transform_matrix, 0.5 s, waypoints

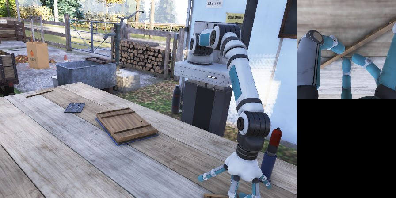R 581 463 781, -1 0 -100, 81 59 -1, 22, tips 0 -19 133, 113 -36 129, 11 15 133, -11 15 133, -112 -36 130. Base. Camera 1200 589 1293, -72 -61 -34, -66 75 5
matrix: -0.585 0.811 -0.009 0.581 0.811 0.585 -0.003 0.463 0.003 -0.010 -1.000 0.781; gripper: 0.022; thumb: 0.000 -0.019 0.133; index: 0.113 -0.036 0.129; middle: 0.011 0.015 0.133; ring: -0.011 0.015 0.133; little: -0.112 -0.036 0.130
base: 0.000 0.000 0.000

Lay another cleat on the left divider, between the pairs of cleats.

matrix: -0.585 0.811 -0.006 0.587 0.811 0.585 -0.001 0.468 0.003 -0.005 -1.000 0.757; gripper: 0.023; middle: 0.012 0.016 0.133; ring: -0.012 0.017 0.133; little: -0.112 -0.037 0.130
